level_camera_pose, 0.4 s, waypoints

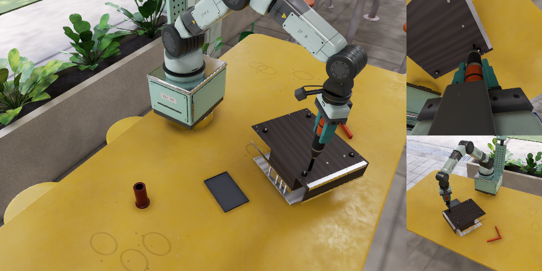R 333 615 668, 0 100 1, 10 1 -99, 34. Camera 911, 0 68 73, 100 0 0
R583654417500600501510501401034

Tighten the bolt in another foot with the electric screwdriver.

R583654417500600501510501401000
